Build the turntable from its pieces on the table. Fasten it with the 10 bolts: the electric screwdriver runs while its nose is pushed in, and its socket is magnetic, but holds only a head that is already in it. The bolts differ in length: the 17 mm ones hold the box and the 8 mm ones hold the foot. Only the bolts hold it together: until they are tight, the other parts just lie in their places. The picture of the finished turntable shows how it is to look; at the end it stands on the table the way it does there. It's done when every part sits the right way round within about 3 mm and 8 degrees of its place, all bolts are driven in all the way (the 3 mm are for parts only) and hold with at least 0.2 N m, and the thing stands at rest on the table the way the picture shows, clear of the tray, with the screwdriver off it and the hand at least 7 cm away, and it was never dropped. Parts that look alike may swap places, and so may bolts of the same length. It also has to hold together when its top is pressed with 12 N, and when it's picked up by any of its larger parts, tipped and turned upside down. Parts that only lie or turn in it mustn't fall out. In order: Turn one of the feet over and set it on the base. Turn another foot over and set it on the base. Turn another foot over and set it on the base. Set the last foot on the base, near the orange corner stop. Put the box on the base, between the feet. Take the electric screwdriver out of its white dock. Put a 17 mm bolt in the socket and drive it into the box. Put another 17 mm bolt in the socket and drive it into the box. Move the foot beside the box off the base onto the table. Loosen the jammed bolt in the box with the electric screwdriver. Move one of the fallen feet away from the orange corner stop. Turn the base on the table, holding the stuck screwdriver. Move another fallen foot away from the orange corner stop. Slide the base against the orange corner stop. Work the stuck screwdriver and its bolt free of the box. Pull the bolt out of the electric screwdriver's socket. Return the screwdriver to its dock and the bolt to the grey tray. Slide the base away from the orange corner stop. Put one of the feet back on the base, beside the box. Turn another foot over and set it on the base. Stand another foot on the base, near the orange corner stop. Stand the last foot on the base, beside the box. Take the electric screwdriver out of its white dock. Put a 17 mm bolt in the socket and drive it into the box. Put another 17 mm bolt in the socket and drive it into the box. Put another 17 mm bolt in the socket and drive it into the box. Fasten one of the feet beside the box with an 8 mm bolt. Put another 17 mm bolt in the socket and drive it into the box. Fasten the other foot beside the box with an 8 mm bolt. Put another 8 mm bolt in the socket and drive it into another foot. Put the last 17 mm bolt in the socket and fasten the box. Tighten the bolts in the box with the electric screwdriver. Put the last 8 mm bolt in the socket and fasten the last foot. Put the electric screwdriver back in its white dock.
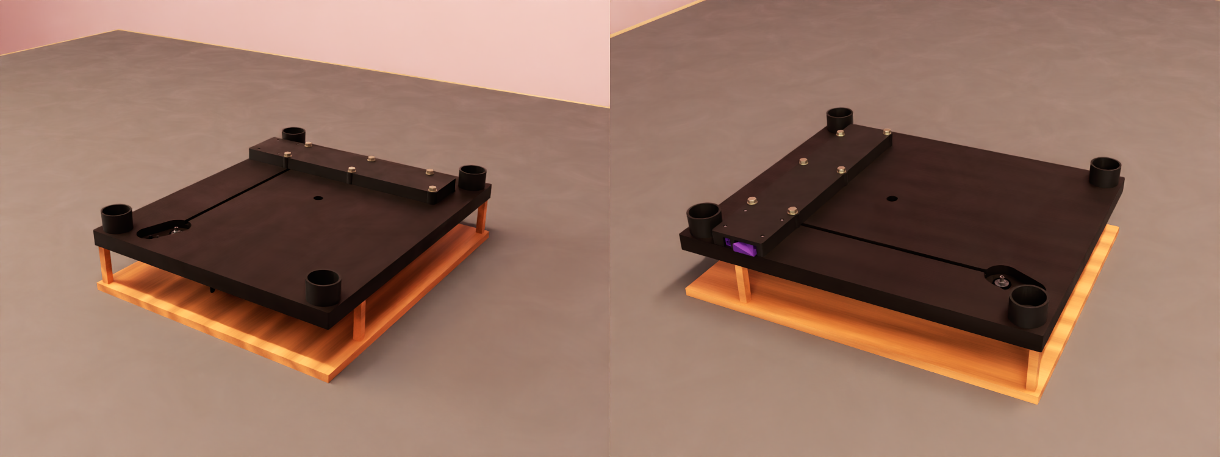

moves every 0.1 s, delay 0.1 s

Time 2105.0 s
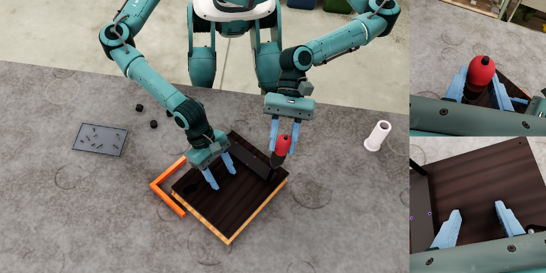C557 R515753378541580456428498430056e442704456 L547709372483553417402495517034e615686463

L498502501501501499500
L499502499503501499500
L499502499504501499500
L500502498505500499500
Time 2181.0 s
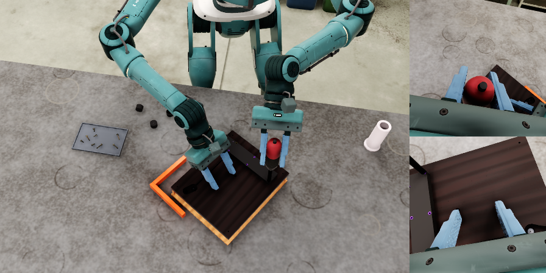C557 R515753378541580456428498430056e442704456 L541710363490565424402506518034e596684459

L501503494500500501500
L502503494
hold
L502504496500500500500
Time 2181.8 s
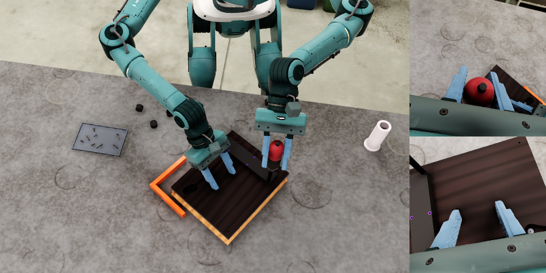C557 R515753378541580456428498430056e442704456 L542710362488566426402503518034e597684459

L503503496
L503504496
L503504496500500499500
hold
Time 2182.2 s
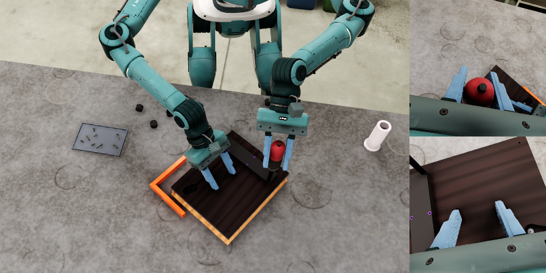C557 R515753378541580456428498430056e442704456 L543710361487567426402501518034e597684459

L502503496499500499500
hold
hold
L501504496
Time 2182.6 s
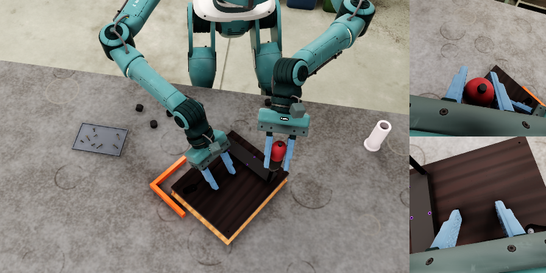C557 R515753378541580456428498430056e442704456 L543710361487567427402501518034e597684459

hold
L502503497
hold
hold
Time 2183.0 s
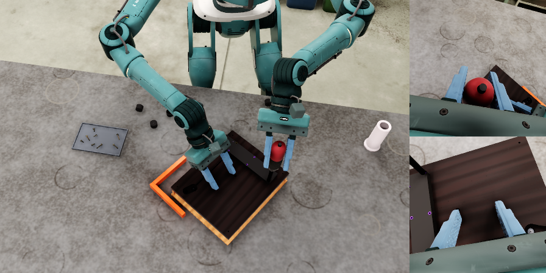C557 R515753378541580456428498430056e442704456 L543710361487567427402501518034e597684459

L501504496
hold
L501505496
L502504496
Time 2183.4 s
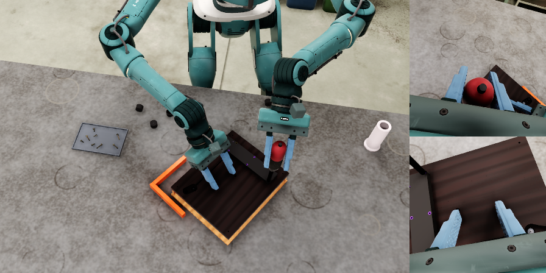C557 R515753378541580456428498430056e442704456 L543710361487566426402501518033e597684459

hold
hold
hold
hold
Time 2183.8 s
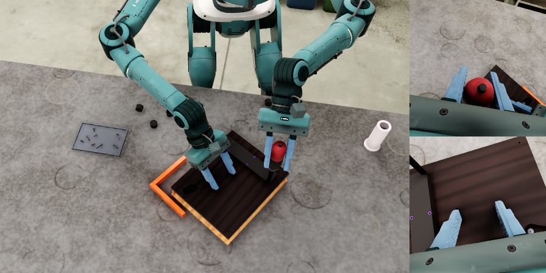C557 R515753378541580456428498430056e442704456 L543710361487567427402500518034e597684459

hold
hold
L501504497
hold
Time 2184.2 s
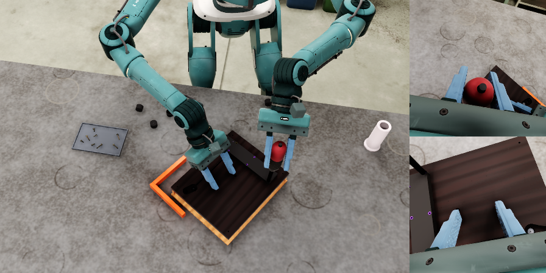C557 R515753378541580456428498430056e442704456 L543710361487566426402500518034e598684459

hold
hold
L503504496499500499500
L505504495499500500500
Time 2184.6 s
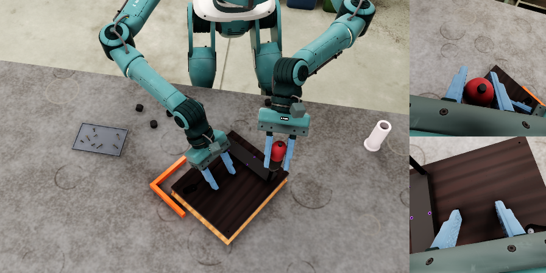C557 R515753378541580456428498430056e442704456 L543710361487566427402500518034e598684459

L506503495499500500500
L507503496499500500500
L508504497499500501500
L509504497499499501500
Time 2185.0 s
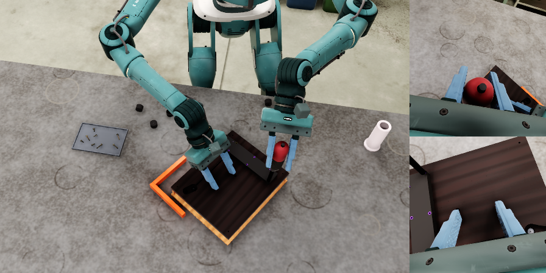C557 R515753378541580456428498430056e442704456 L545710361484566427402497518034e601685459

L507504497499499500500
L505504497499500499500
L505504497
L505504497499500499500
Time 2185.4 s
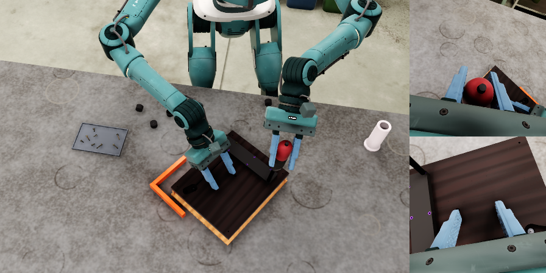C557 R515753378541580456428498430056e442704456 L546710362483565426402494518034e603685460

hold
L504504497498500498500
L504504497
L505505498499500499500
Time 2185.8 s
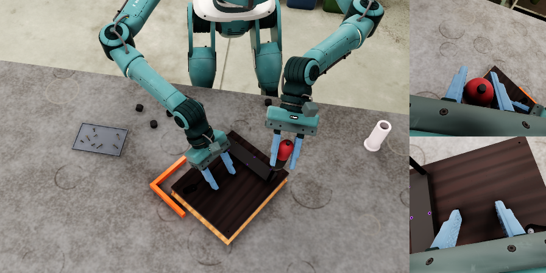C557 R515753378541580456428498430056e442704456 L547709362482565426402493518034e604686460

hold
L504504498
L503504498498500498500
hold
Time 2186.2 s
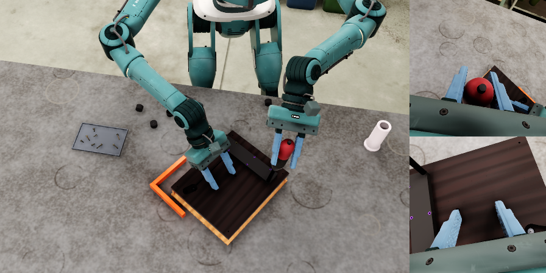C557 R515753378541580456428498430056e442704456 L547709363481564426402491518034e606686460

L503505497
hold
hold
L503504496
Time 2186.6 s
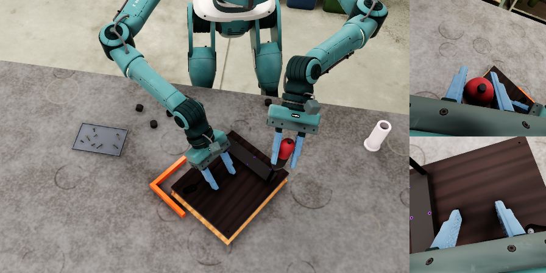C557 R515753378541580456428498430056e442704456 L547710363480564425402491518034e606686460

L503505496
hold
L503504496
hold
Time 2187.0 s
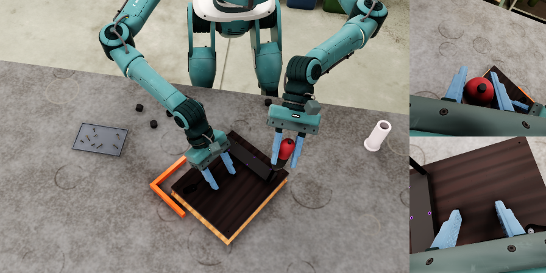C557 R515753378541580456428498430056e442704456 L547710363480564425402491518034e606686460

hold
hold
L503505496
L503504496
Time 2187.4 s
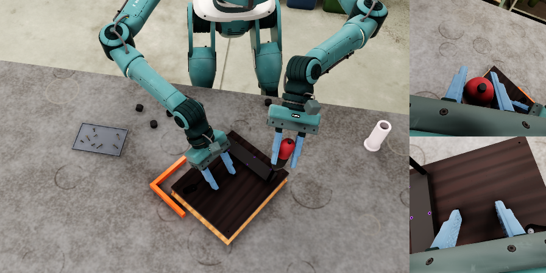C557 R515753378541580456428498430056e442704456 L547710363480564425402491518034e606686460

L503505496
L504504496
L503504497
hold
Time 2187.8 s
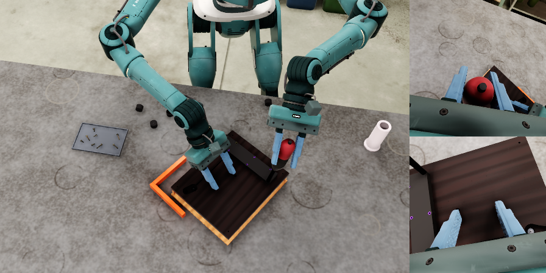C557 R515753378541580456428498430056e442704456 L547710363480564426402490518034e606686460

hold
hold
L503505496
L503504496
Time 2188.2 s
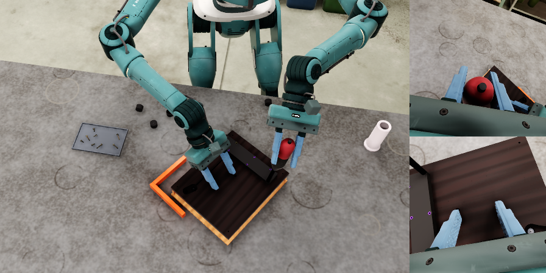C557 R515753378541580456428498430056e442704456 L547710363480564425402491518033e607686460

hold
hold
L504503498498499497500
L504504500497500498500
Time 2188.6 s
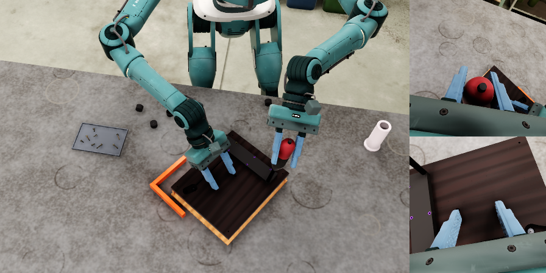C557 R515753378541580456428498430056e442704456 L547710363480563425402491518034e607686460

L505503501497500499500
L504502502497499498500
L504503503497499498500
L504502504497500499500
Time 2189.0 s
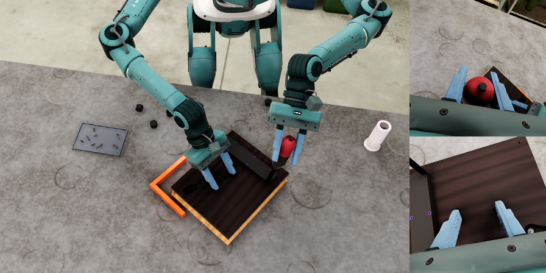C557 R515753378541580456428498430056e442704456 L548709365480561423402490518033e610687461

hold
L503504500499500498500
L502503500499500498500e503497501
L503503500
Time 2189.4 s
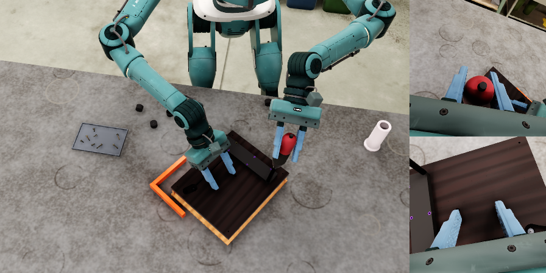C557 R515753378541580456428498430056e442704456 L548709367479558421402489518033e613687462

L503503500499499498500
L502503500
L502503500
L502503500500500497500
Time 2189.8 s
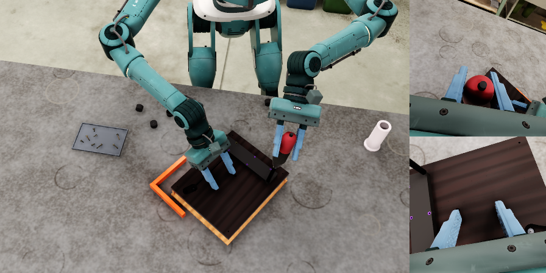C557 R515753378541580456428498430056e442704456 L549709367479556420402489518034e614687462

L501503500500500497500
hold
L501503500
L501503500500499497500
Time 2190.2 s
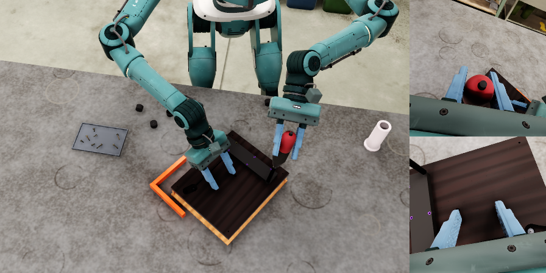C557 R515753378541580456428498430056e442704456 L548708368479555419402490518034e615687462

hold
L502504498
hold
hold
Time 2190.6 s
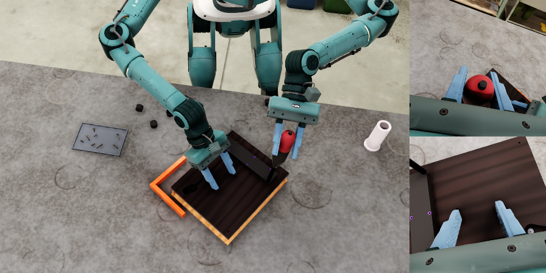C557 R515753378541580456428498430056e442704456 L548708368480554419402490518034e615688462

L501504499
L501503499502500498500
hold
hold
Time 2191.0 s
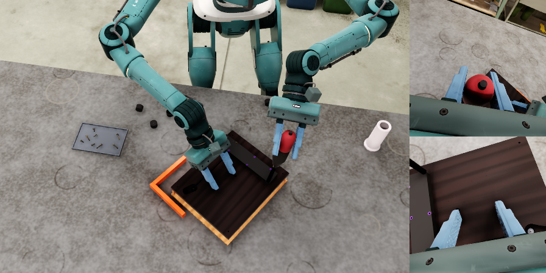C557 R515753378541580456428498430056e442704456 L548708368480555419402490518033e615687462

L501504499
L502503499
hold
hold
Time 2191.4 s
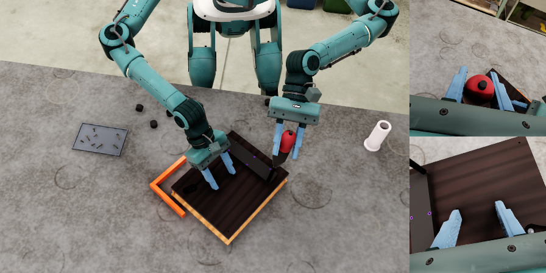C557 R515753378541580456428498430056e442704456 L548708368480555419402490518034e615688462

hold
hold
hold
hold
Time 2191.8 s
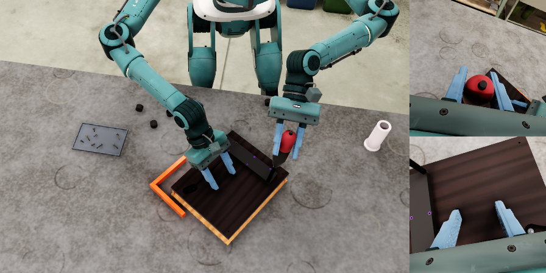C557 R515753378541580456428498430056e442704456 L548708368480555419402490518034e615687462

hold
L501504498
L501503498
hold
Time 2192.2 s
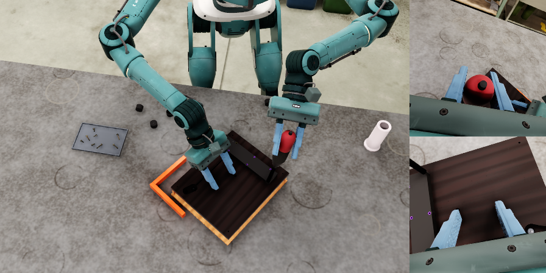C557 R515753378541580456428498430056e442704456 L548708368480555419402490518033e615688462

hold
L501503500
L500503501501500497500
L498503503500500497500
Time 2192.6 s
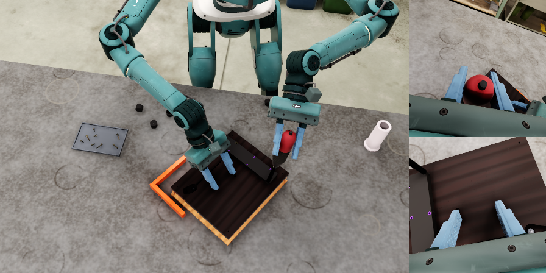C557 R515753378541580456428498430056e442704456 L548708368480554419402490518034e615688462

L497503504499500496500
L496503504499500496500
L496502505499500497500
L496502505500500497500
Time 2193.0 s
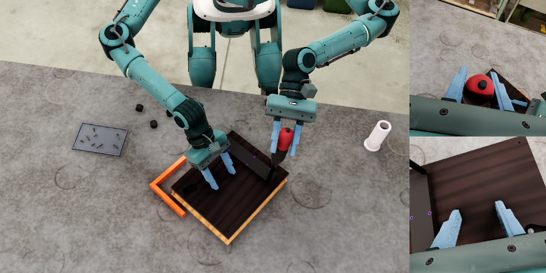C557 R515753378541580456428498430056e442704456 L547708370481552417402494518034e615688462

L496503503501500497500
hold
L497503500502500498500
L497503501
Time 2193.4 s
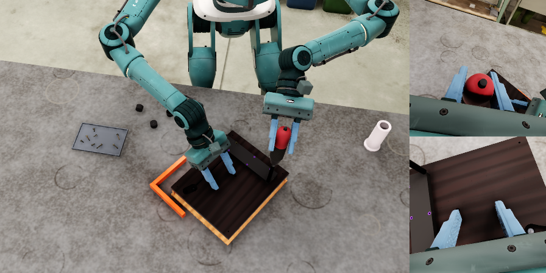C557 R515753378541580456428498430056e442704456 L546708371483551416402496518034e614687462

L497503501501500499500
L497502501501500499500
hold
L497503501502500499500
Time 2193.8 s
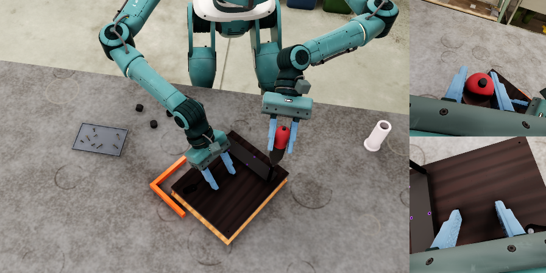C557 R515753378541580456428498430056e442704456 L546708371483550415402498518034e614687462

L497503500501500499500
L496503500
L496503500
L497503500502500499500
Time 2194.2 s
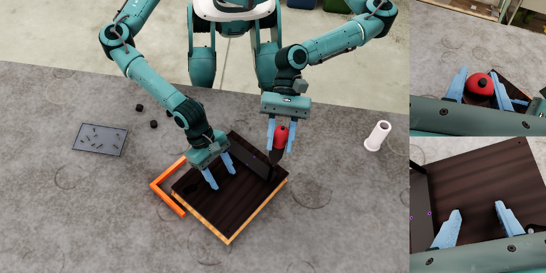C557 R515753378541580456428498430056e442704456 L545708372484550415402499518034e614687462

hold
hold
L498504500
hold
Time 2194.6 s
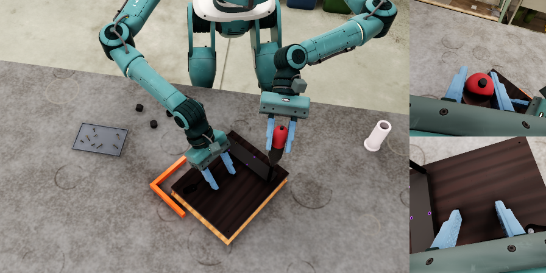C557 R515753378541580456428498430056e442704456 L545708372485550415402500518034e613687462

hold
hold
hold
hold
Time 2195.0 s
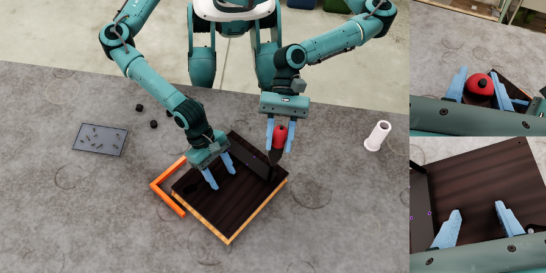C557 R515753378541580456428498430056e442704456 L545708372485550415402500517034e613687462

hold
hold
L498503500
hold
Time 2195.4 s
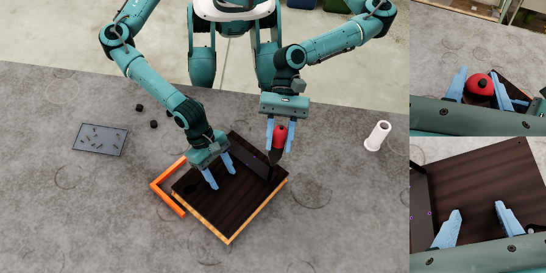C557 R515753378541580456428498430056e442704456 L545708372485550415402500518033e613687462

hold
hold
hold
L498504500
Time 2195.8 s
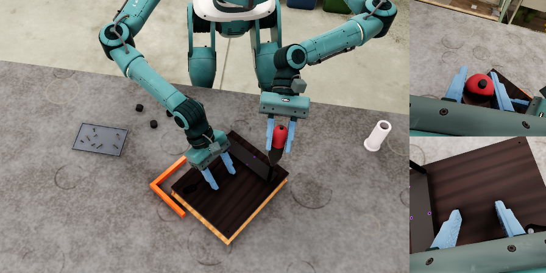C557 R515753378541580456428498430056e442704456 L545708372485550415402500518034e613687462

L498503500
hold
hold
hold
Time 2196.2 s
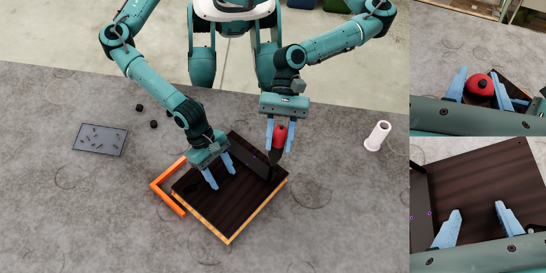C557 R515753378541580456428498430056e442704456 L545708371485550415402500518033e613687462

hold
L497503500502500500500
L495502500501500499500
L493502500502500498500
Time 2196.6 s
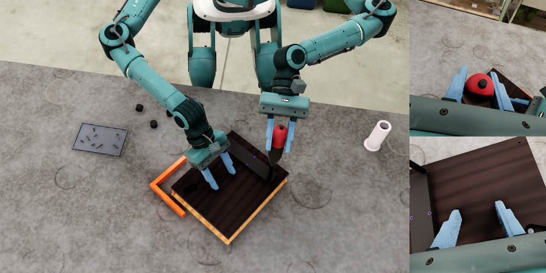C557 R515753378541580456428498430056e442704456 L544708372486551415402501517034e612687462

L493502500502500498500
L492502500502501498500
L491502500502501497500
L491502499
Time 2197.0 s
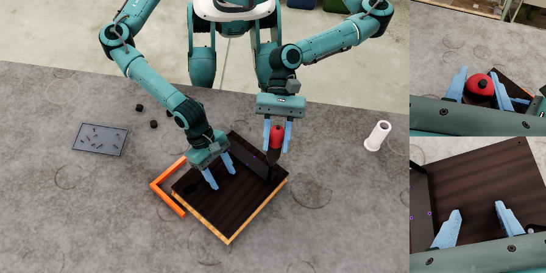C557 R515753378541580456428498430056e442704456 L543708371488552415402505517034e609686461

L493502499502500499500
L494502499
L494502499502500500500
L494503499502501500500
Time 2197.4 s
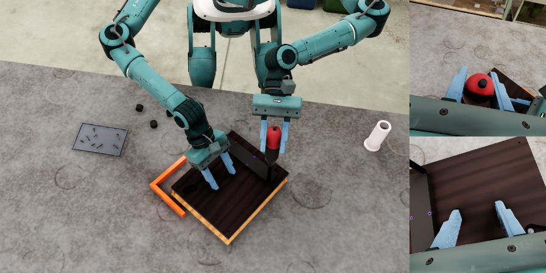C557 R515753378541580456428498430056e442704456 L542708371490552415402508517033e607685460

L494502499503501500500
hold
L494502499
L494502499502500501500
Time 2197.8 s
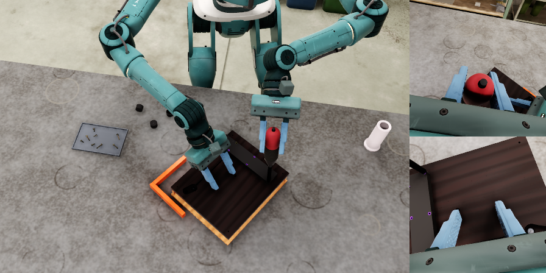C557 R515753378541580456428498430056e442704456 L541708370490553416402509517034e606685460

L494502499503500501500
hold
L495503499503500501500
L495502499
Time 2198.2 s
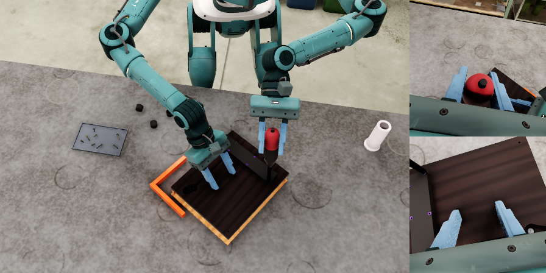C557 R515753378541580456428498430056e442704456 L541708370490554416402509517034e605685460

hold
hold
hold
hold
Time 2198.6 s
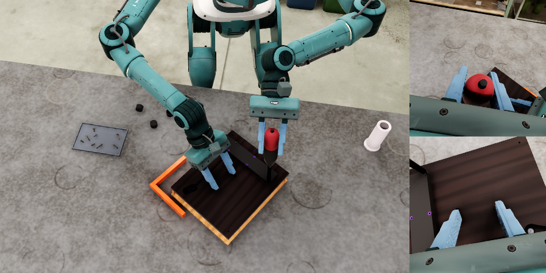C557 R515753378541580456428498430056e442704456 L541708370491554416402510517034e605685460

hold
L496503500
hold
hold
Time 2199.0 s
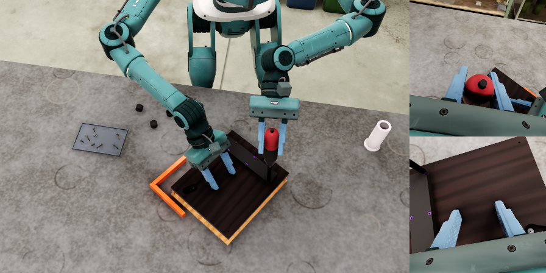C557 R515753378541580456428498430056e442704456 L540708370491554416402510517034e605685460

L496502500
L495502500502501501500
hold
hold
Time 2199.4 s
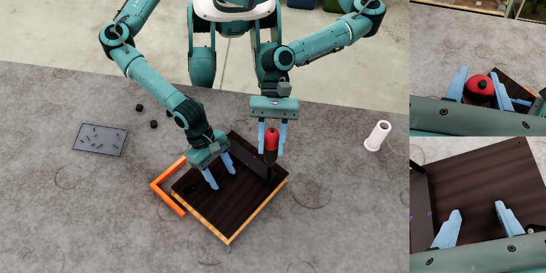C557 R515753378541580456428498430056e442704456 L540708370491554416402510518034e605685460

L496503500
hold
hold
hold
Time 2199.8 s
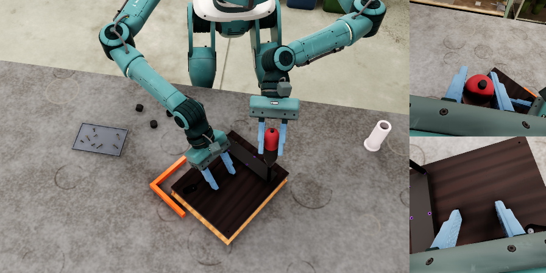C557 R515753378541580456428498430056e442704456 L540708370491554416402510517034e605685460

hold
hold
hold
L496502500
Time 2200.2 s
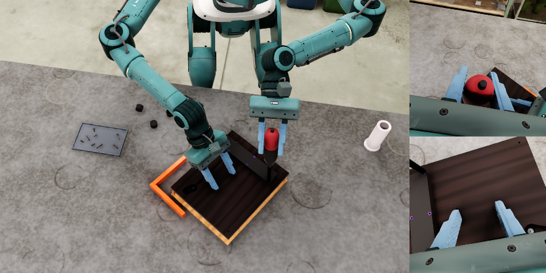C557 R515753378541580456428498430056e442704456 L540708370491554416402510517034e605685460

L496503500
L496502500
hold
hold
